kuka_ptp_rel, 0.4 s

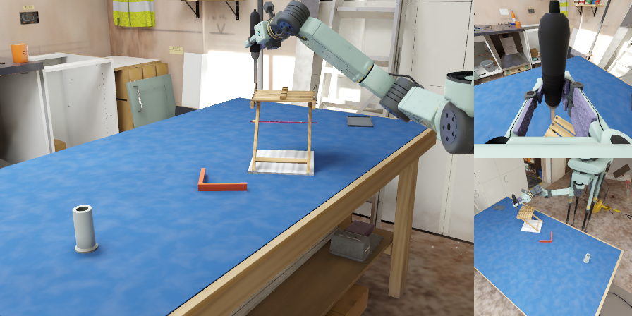R joints 53 83 -53 87 -155 78 44, 940 -279 356, 82 -46 -35, -49 -87 1, 28. Torso joints 599. Base. Camera 27 1085 529, 56 -77 -32, -81 -58 -1

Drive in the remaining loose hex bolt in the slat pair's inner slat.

PTP_REL {A1 0.45, A2 -0.99, A3 -0.49, A4 1.29, A5 -0.63, A6 0.11, A7 0.56}
GRIP(0.7)
